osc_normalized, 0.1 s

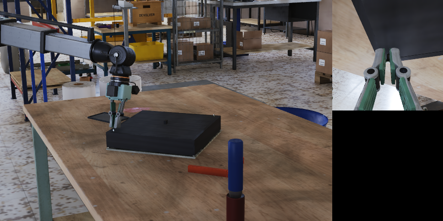R 523 -641 85, -21 -14 -97, 58 -82 -1, 6. Base. Camera -26 -2357 583, 38 89 -25, 92 -40 -2

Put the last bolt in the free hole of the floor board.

[-0.005, -0.003, -0.002, 0.000, 0.000, 0.000, 0.99, 0.000, 0.000, 0.000]
